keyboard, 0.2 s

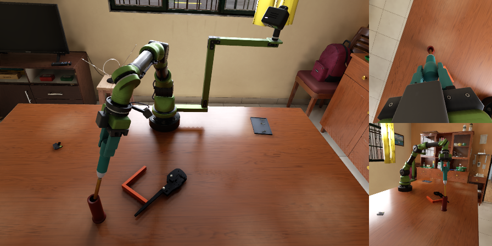R -205 489 504, -31 93 -21, -56 0 83, 37. Camera 797, 3 61 79, 100 -5 0

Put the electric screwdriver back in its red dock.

> a4 f10 s2 x10
